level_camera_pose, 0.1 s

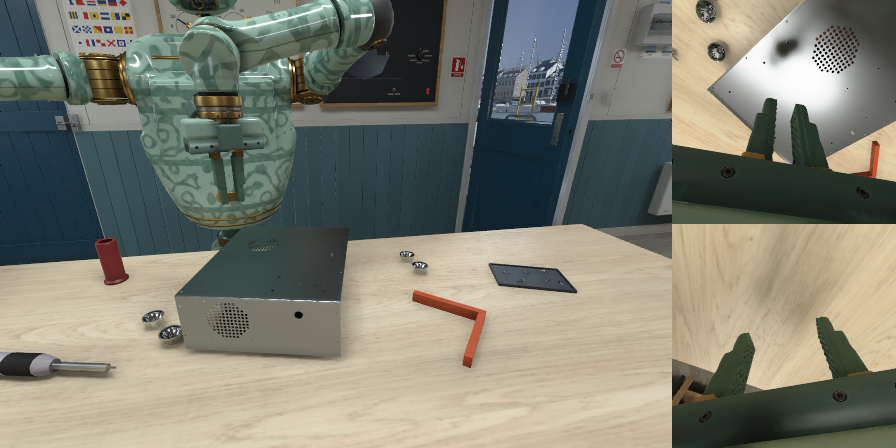R -633 266 340, -30 95 3, 65 23 -73, 60. L -175 136 504, 0 100 0, 83 0 55, 16. Base. Camera 364, 0 35 94, 100 1 0
R342567335470595503565523427060 L456534376500600500583500555016 B500500500

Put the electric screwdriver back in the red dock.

R344566335476597503576520438060
